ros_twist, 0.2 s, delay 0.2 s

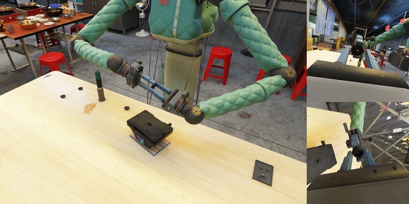R 619 155 313, 0 96 -28, 0 28 96, 33. L 619 172 307, 0 -94 34, -100 -1 0, 46. Camera 1282 542 797, -70 -40 -60, -50 86 2

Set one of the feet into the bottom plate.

right_twist: {linear: {x: 0.001, y: -0.026, z: 0.006}, angular: {x: 0.00, y: 0.00, z: 0.00}}
right_gripper: {position: 0.027}
left_twist: {linear: {x: 0.002, y: 0.031, z: -0.005}, angular: {x: 0.00, y: 0.00, z: 0.00}}
left_gripper: {position: 0.046}
